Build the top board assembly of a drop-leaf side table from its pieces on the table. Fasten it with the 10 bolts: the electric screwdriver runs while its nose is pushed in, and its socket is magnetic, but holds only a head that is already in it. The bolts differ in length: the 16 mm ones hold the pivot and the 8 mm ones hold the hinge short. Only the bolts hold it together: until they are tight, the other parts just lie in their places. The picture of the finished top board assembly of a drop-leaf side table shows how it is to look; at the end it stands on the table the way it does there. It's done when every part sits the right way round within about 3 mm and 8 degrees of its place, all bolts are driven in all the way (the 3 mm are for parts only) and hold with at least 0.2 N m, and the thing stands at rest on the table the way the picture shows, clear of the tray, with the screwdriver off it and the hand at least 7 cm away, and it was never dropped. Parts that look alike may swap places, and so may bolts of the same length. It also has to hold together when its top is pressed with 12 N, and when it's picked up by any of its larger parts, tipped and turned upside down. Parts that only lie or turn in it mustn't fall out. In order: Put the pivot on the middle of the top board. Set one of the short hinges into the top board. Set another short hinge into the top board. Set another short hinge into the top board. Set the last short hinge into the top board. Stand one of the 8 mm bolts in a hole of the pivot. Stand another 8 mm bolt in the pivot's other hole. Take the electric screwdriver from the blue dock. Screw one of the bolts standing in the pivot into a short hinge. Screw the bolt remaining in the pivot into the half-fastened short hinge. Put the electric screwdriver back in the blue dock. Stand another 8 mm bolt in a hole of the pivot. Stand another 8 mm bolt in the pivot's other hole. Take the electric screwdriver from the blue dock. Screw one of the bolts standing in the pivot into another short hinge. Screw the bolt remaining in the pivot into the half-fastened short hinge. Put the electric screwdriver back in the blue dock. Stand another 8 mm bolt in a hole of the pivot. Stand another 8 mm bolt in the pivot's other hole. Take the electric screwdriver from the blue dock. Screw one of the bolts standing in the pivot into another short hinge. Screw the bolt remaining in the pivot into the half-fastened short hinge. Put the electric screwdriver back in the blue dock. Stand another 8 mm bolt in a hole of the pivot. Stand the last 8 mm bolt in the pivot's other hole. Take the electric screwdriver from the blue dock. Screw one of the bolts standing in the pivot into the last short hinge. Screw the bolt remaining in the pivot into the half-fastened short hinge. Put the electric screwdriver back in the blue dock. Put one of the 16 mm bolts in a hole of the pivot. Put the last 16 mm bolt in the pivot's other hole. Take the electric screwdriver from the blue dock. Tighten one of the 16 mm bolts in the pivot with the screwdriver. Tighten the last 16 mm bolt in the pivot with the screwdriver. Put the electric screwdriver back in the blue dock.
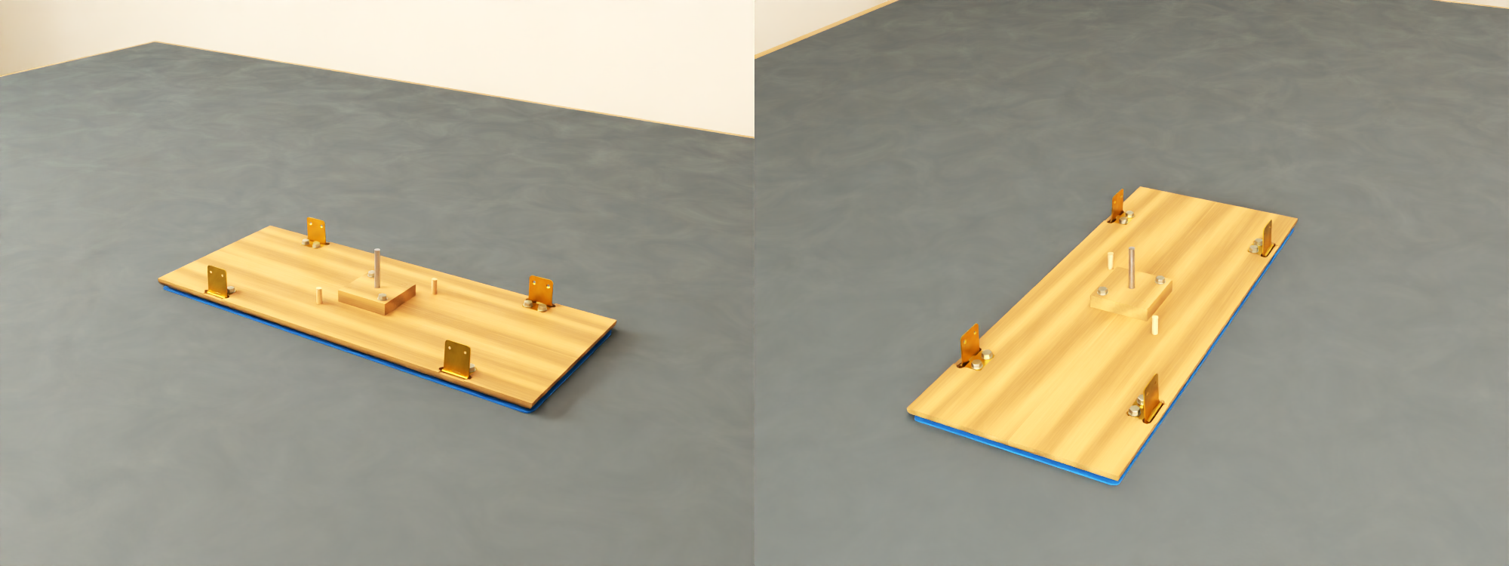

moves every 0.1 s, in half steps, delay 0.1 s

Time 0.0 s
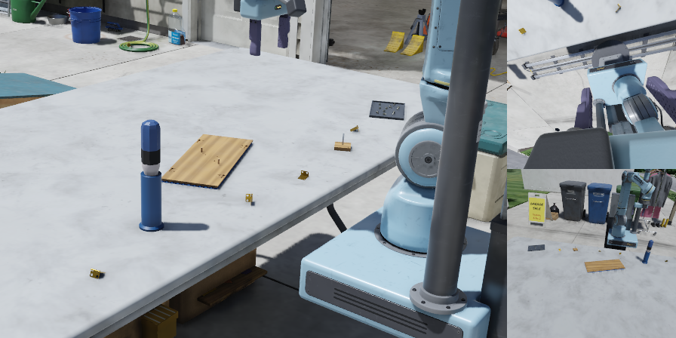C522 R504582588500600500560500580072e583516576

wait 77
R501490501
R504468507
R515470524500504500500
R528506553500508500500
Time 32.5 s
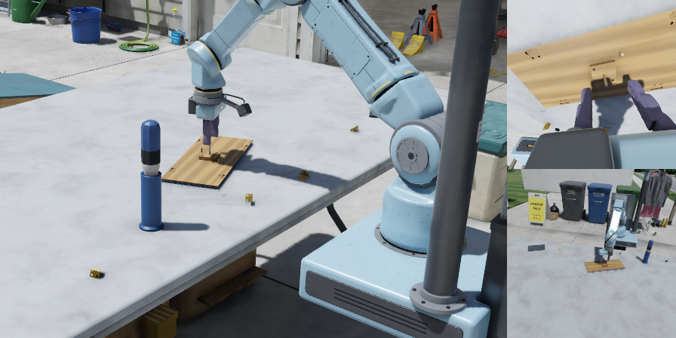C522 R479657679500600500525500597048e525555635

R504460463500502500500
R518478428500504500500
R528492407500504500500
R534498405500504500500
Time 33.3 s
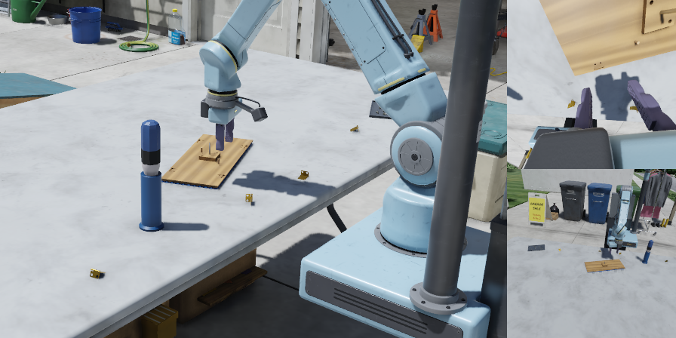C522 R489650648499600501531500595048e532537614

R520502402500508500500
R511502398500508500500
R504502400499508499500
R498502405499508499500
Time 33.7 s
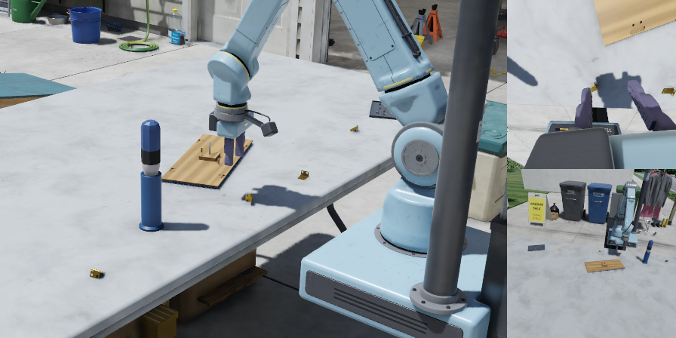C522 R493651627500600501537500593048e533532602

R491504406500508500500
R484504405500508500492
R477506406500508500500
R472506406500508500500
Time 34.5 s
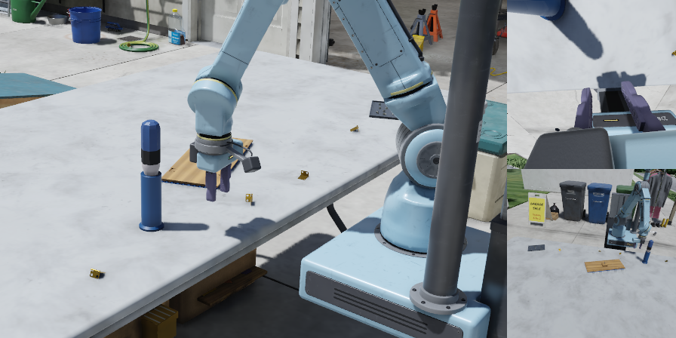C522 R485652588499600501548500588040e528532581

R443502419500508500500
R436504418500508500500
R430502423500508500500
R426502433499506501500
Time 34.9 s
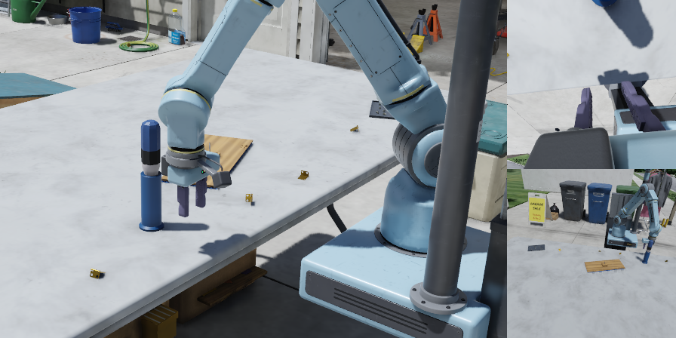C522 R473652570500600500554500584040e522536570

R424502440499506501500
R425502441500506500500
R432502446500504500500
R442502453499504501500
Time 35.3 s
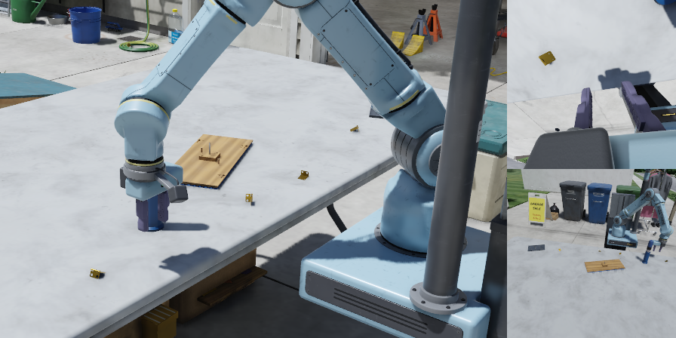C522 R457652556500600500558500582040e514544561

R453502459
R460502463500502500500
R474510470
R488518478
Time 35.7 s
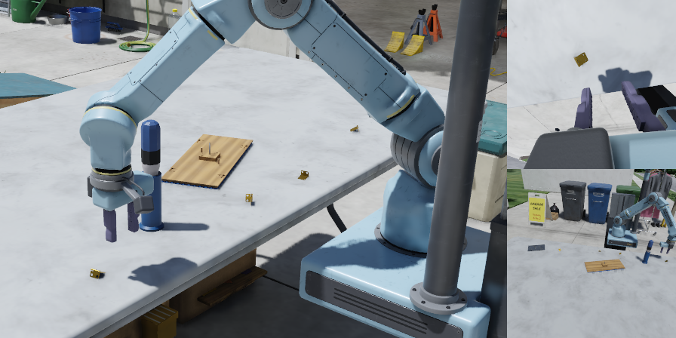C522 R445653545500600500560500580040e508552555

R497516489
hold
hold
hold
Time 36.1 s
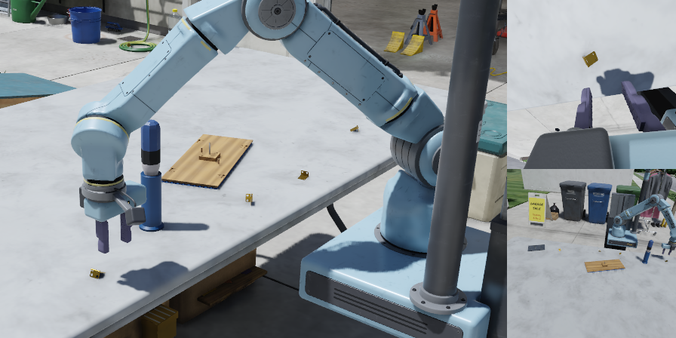C522 R444656543500600500560500580040e507553554

hold
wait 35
R500488500
R500472500
R500468500
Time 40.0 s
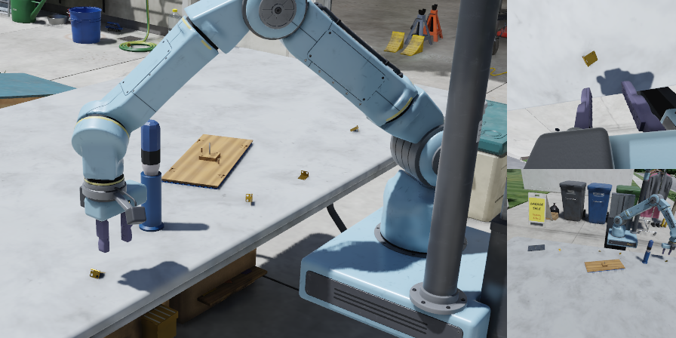C522 R444655543500600500560500580040e507553554

R500476500
R500486500
hold
hold
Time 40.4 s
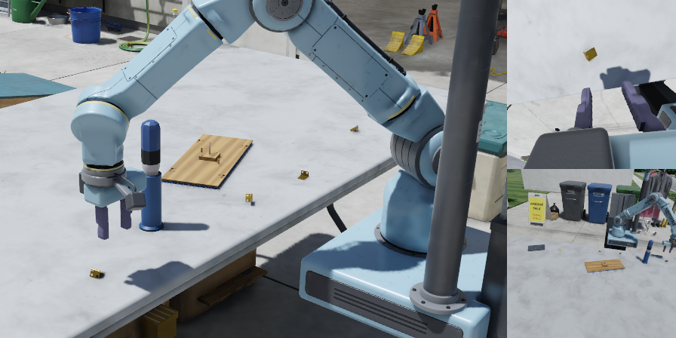C522 R445649543500600500560500580040e510550554

R500500500
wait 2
B500504500
B500511500
B500521500
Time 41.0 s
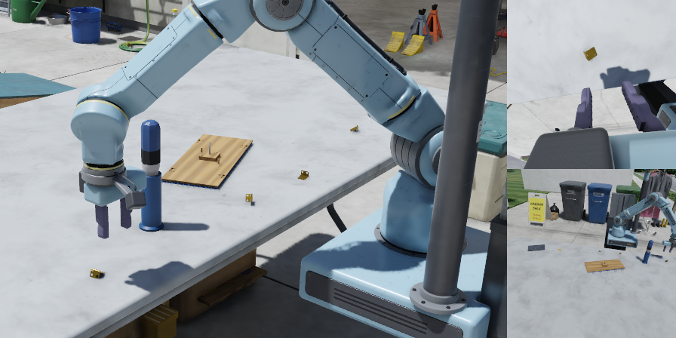C522 R444649543500600500560500580040e509550554

B500530500
B500539500
B500546499
B500552499
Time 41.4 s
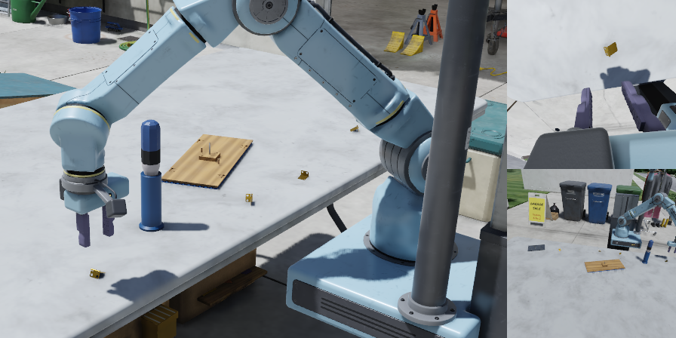C522 R437649533500600500560500580040e502550544

B500558500
B500562500
B500564499
R500500500 B499566499
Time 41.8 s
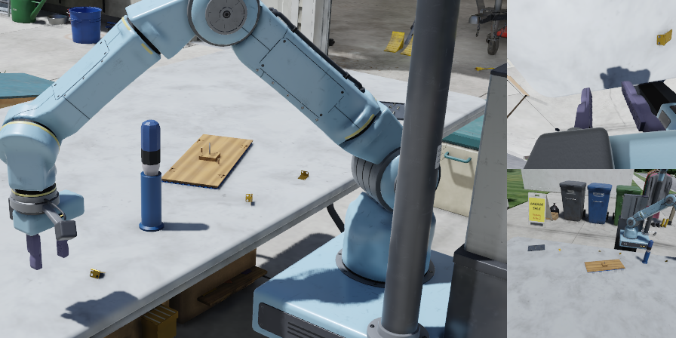C522 R420649511500600500560500580040e483550519

B499566500
B500566500
R500502500500502500500 B500563499
B500559499
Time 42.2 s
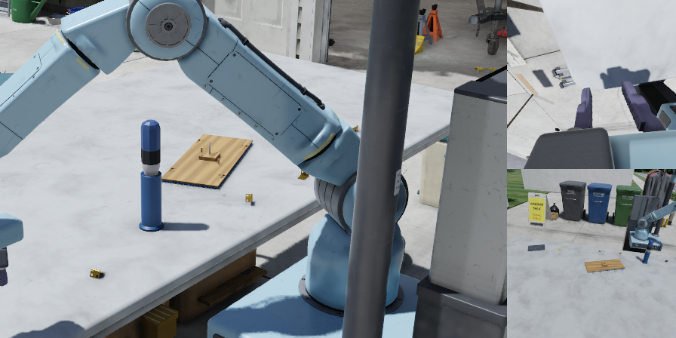C522 R403649488500600500560500580040e466550496

R500500500 B500554500
B500548500
B500540500
B499532500
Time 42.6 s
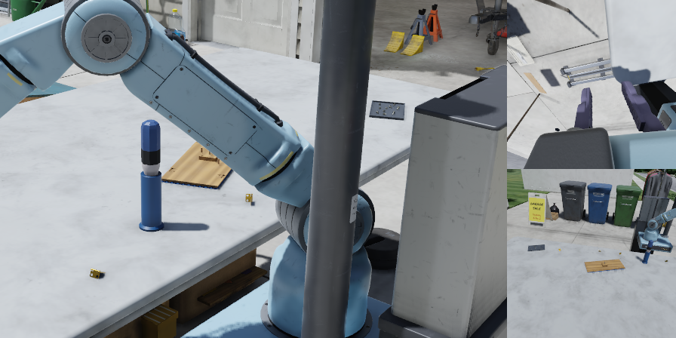C522 R389649470500600500561500579040e453550479

B499524500
B500514500
hold
hold
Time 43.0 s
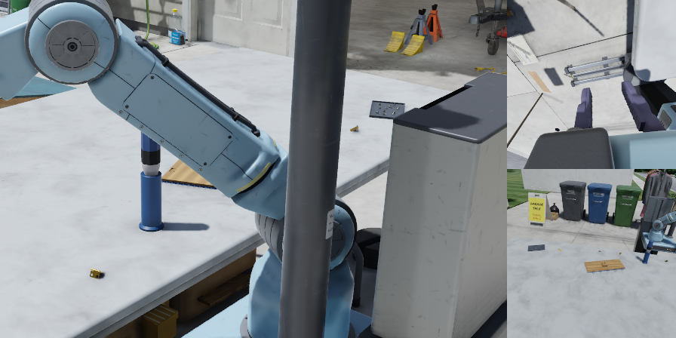C522 R383649462500600500561500579040e449550473

hold
hold
hold
hold
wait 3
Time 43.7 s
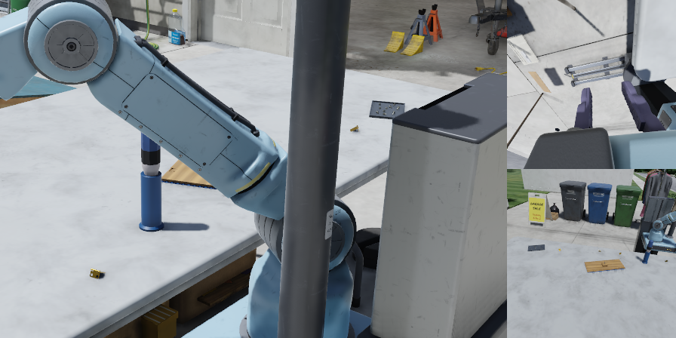C522 R384649463500600500561500579040e449550474

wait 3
R505500506500498500500
R518502525501492501500
R531504545503482506500
R545504559504474507500
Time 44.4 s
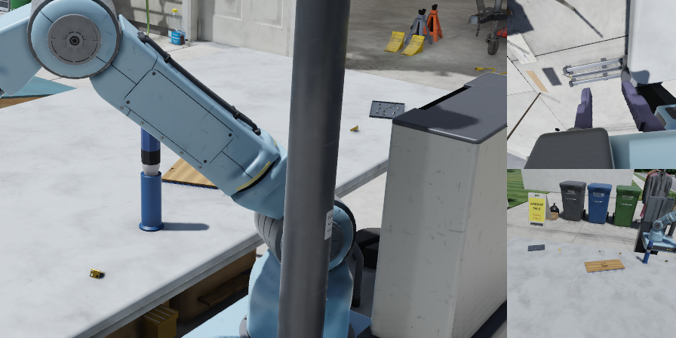C522 R387650468498600501555500583040e451547476

R552502569505468509500
R552502569507464510500
R552502569505460511500
R549502564503460511500
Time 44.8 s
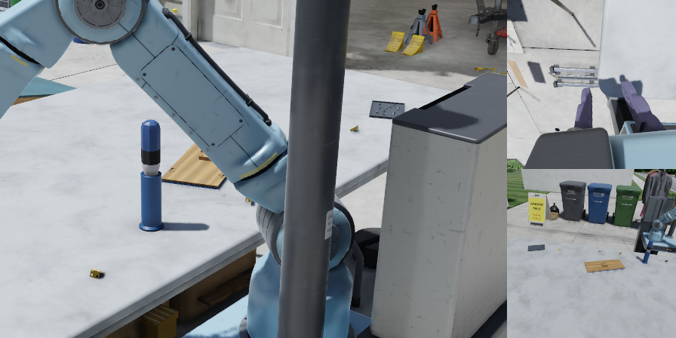C522 R398650483490599503531500595040e458539486

R549500564504460513500
R546500564504458513500
R544500561501458513500
R541504561500456514500
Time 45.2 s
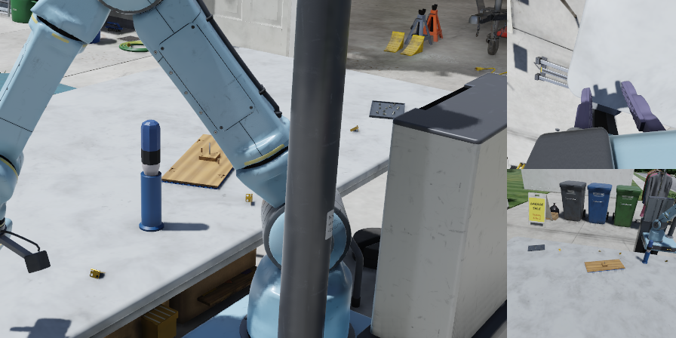C522 R407650495481598501504500600040e463534495

R539502556498458513486
R537504551498466510500e529494574
R537504548498470510500
R536502543497470508500
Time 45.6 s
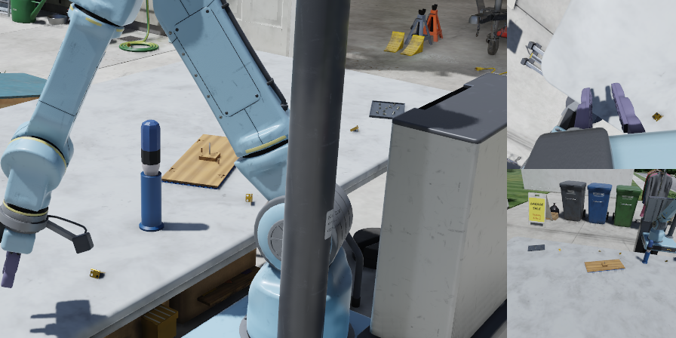C522 R416651508472596492472500596025e471532516

R531500542497472508500
R529500539497472508500e536506576
R527500538496472507500
R530502543494470508500
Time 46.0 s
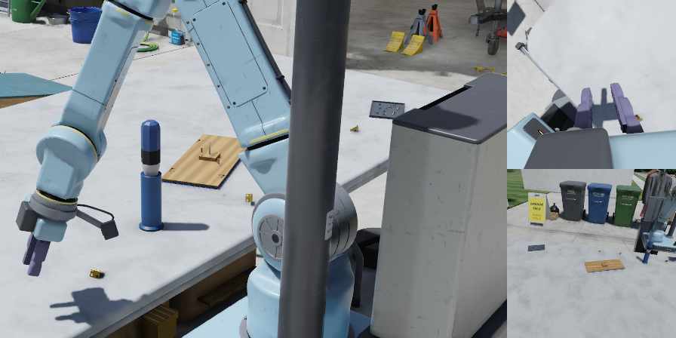C522 R422651516469594485454499589026e477532529

R531502545494470508500e551520586
R534502548494468508500
R540500551493466510500e567528585
R545502556491466508500
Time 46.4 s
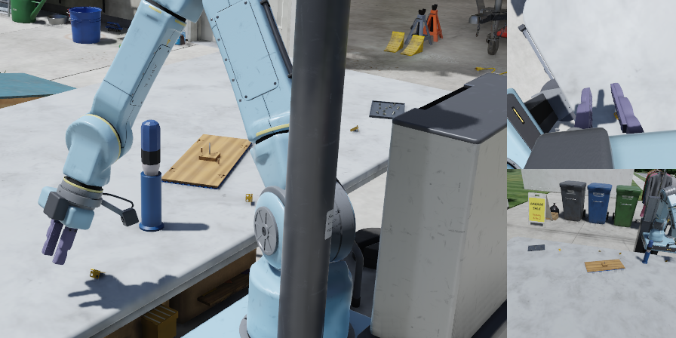C522 R429652526469591473434499575026e488537548

R546504561491464508500
R543508563491466508500
R538516558491470505500
R533524549493474504500
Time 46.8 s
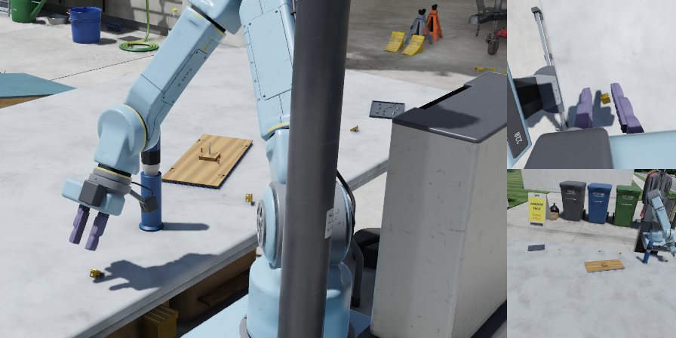C522 R440653541473587458416499554026e508548570

R520536533494480503500
R512542519496486501500
R504540507497492500500
R501530501500496500500
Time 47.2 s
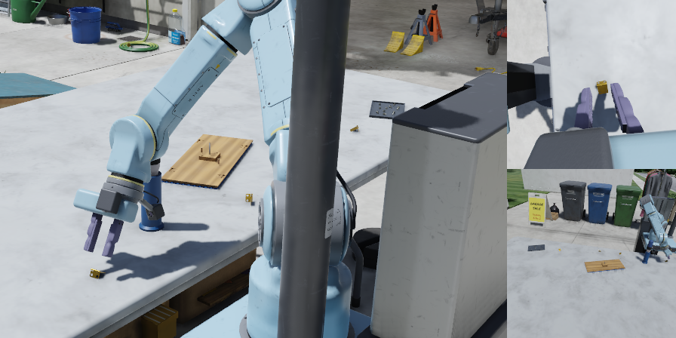C522 R443661545477585452410500544026e509558578

hold
R500504500
hold
hold
hold
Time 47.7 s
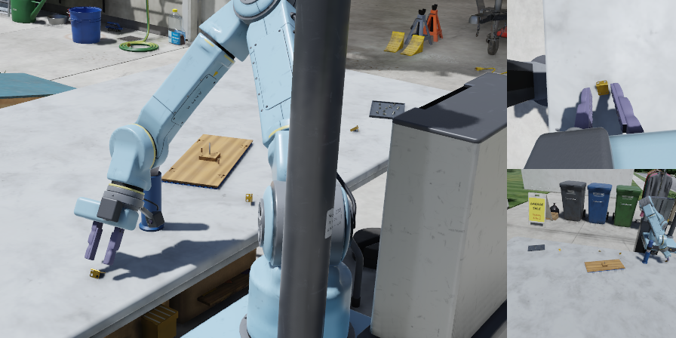C522 R443663546477585453410500543026e508559579

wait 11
R500502500
R499506499
R497508500
R497508500
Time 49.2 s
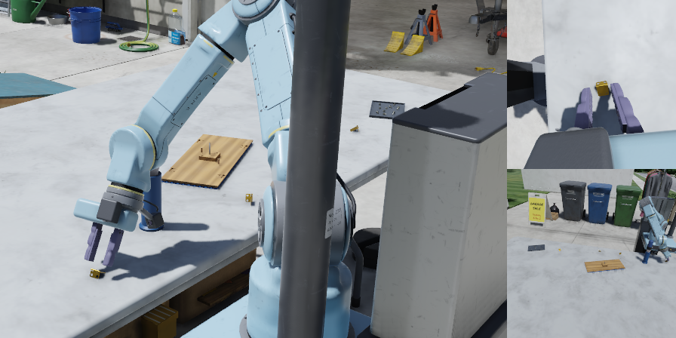C522 R443664545477585453410500543026e508559579

R499508501
R499508501
R499508501
R500508500
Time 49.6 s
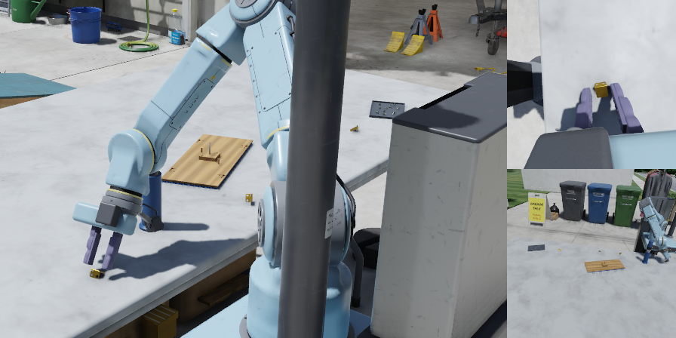C522 R442666546477585453410500543026e507561580

R499508499
R497508500
R497508500
R499508501
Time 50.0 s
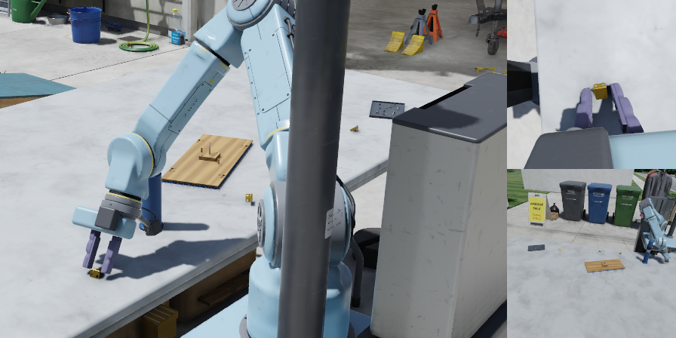C522 R442668546477585453410500543026e506562580

R499508501
R499508501
R499508499
R500500500
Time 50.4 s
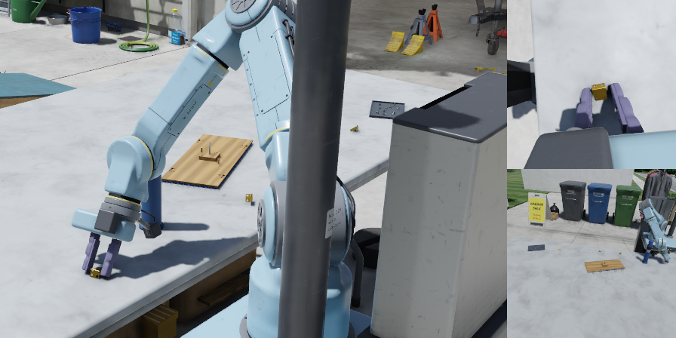C522 R442669546477585453410500543026e505563581

hold
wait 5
R500500500500500500486
R499500501
R496500501
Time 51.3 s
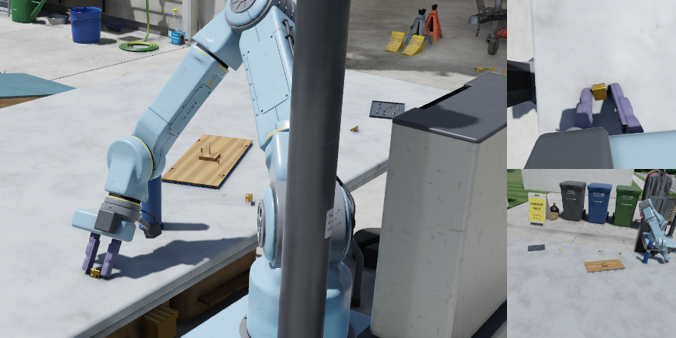C522 R442669546477585453410500543022e505563581

hold
hold
R500500500500500500493
R500500500500500500504
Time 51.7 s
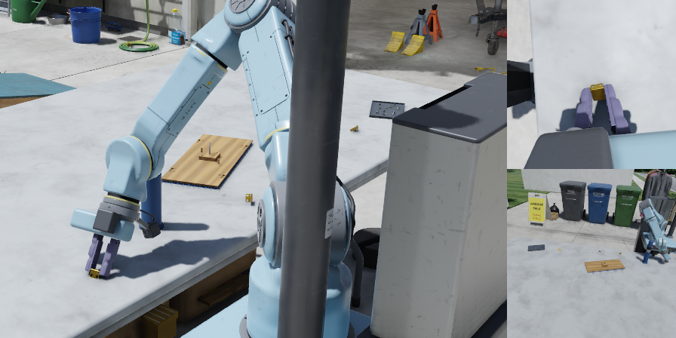C522 R441669546477585453410500543017e505563581

hold
hold
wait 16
R500498500
R499482501501502499500
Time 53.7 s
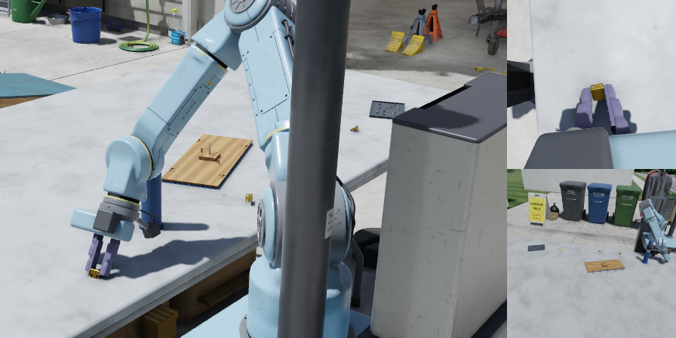C522 R441669546477585453410500543017e505563581

R499464501506506497500
R499468499517514489500
R500480497529524481500
R497486497533530477500
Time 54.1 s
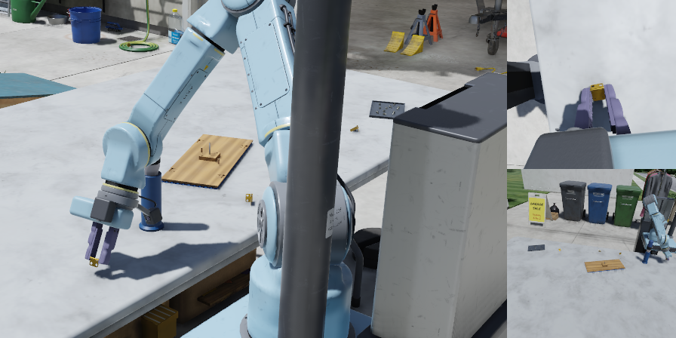C522 R441663546479592466415501553017e499550569

R500486500535532476500e417426383
R499488501533530474500e423446389
R497488500531530471500e428462398
R497490500528530471500e435478413
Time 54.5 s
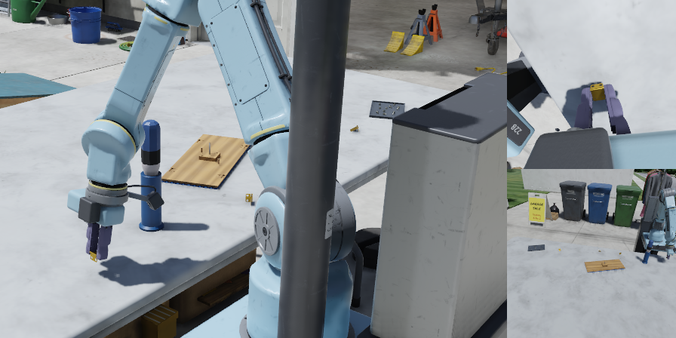C522 R441660546490599489428500569017e486539551

R497492500528530468500
R496494501528530465500e434502433
R493498501525532463500
R494502503522532462500
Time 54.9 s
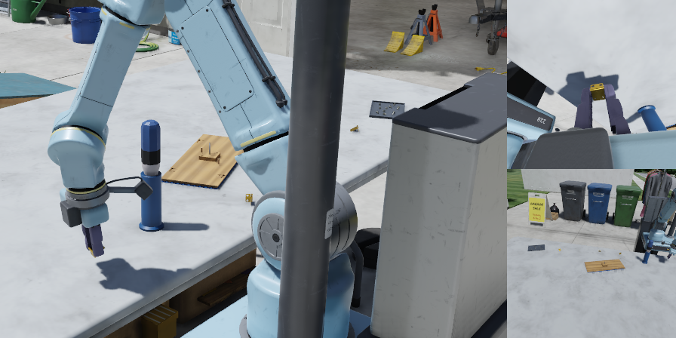C522 R440658546513599509446500584017e473536534

R496506501519530462500
R497510500515530461500
R499512499514532459500
R500512500511530459500
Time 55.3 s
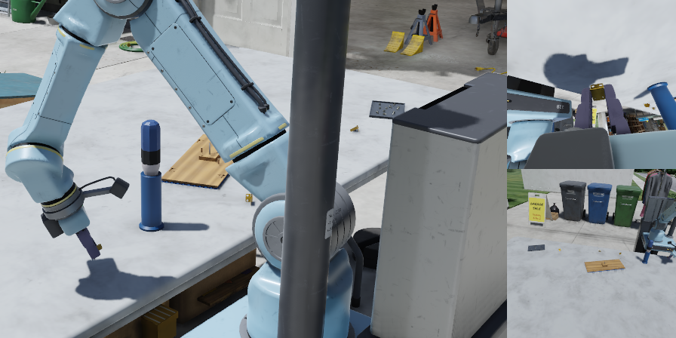C522 R439660546547587515471500596017e456546527

R500510500508530459500
R499512499505530459500
R499512499505530459500
R500512500503530459500
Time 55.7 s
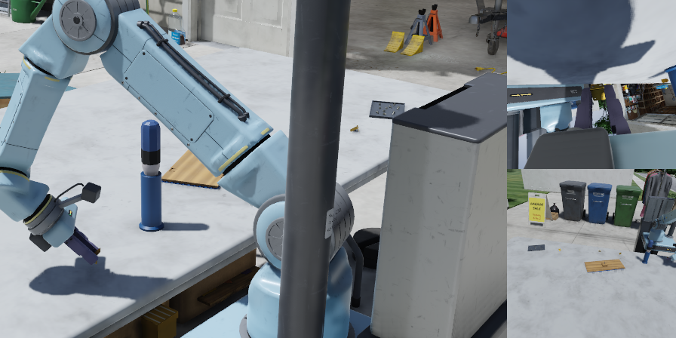C522 R439662546573568506493499600017e444559528

R500512500498530460500
R500516500498524469500
R501518501498516480500
R501512501497508489500
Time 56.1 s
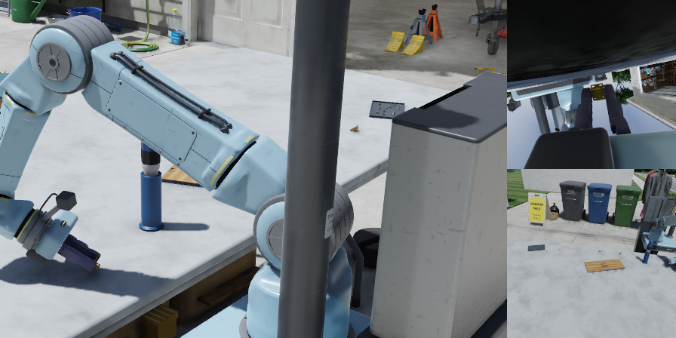C522 R439665546586550492510499600017e437571531

hold
R500500500
hold
hold
hold
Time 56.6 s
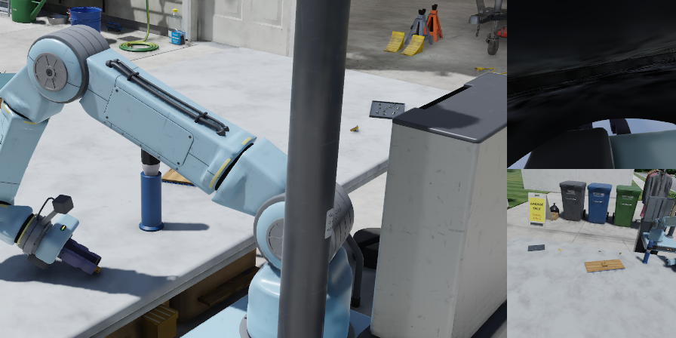C522 R439666546587548490512500599017e436574532

R500502500
R500504500
R500504500
R500504500
R500504500
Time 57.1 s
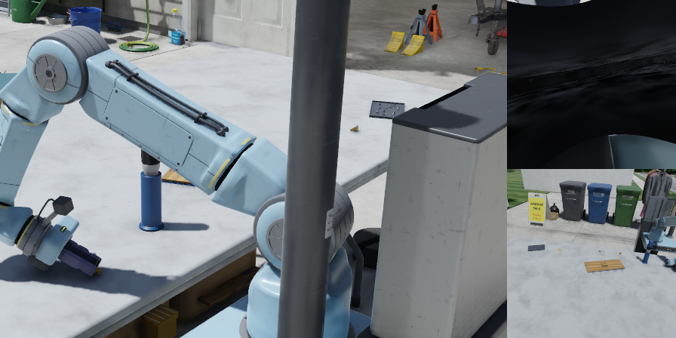C522 R439667546587548490512500599017e436575532

R500504500
R500504500
R500504500
R500504500
